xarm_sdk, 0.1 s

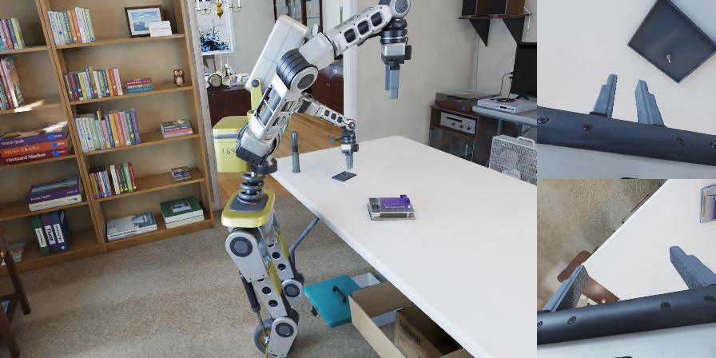R 442 -231 1368, 0 0 -100, 0 100 0, 110. L 346 601 840, 4 -16 -99, 28 95 -14, 26. Base. Camera 316 -1383 1580, -18 91 -37, 98 16 -8
right.set_servo_cartesian([442.1, -231.1, 1367.5, 179.7, -0.1, -180.0])
right.set_gripper_position(850)
left.set_servo_cartesian([346.4, 601.3, 840.3, -171.9, 4.7, 164.0])
left.set_gripper_position(202)
base.move(0.0, 0.0, 0.0)

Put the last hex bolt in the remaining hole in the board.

right.set_servo_cartesian([441.9, -231.2, 1367.5, 179.7, -0.1, -180.0])
left.set_servo_cartesian([336.2, 628.8, 831.8, -175.6, 1.0, 181.8])
